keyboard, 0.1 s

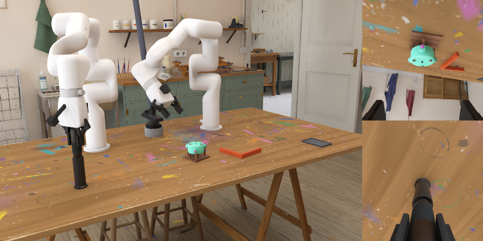R -375 335 1152, -1 100 -1, -88 -1 47, 34. L -43 324 1485, 59 69 -41, 57 0 82, 89. Camera 516, -1 24 97, 100 3 0

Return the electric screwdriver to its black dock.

R> f1 x34
